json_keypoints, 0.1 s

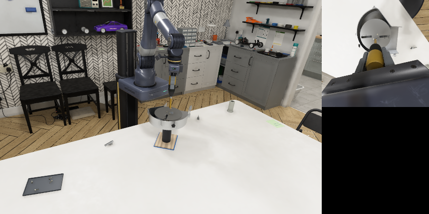R 459 -139 360, -1 -1 -100, -74 68 0, 36. Base. Camera 1184 -895 776, -64 61 -46, 67 74 5
{"arm": {"points": [459.8, -137.7, 480.4, 479.4, -157.6, 360.3, 438.0, -119.6, 360.4]}, "base": [0.0, 0.0, 0.000]}

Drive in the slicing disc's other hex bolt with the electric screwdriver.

{"arm": {"points": [471.1, -138.7, 473.8, 477.5, -146.4, 353.8, 462.8, -132.9, 353.8]}}
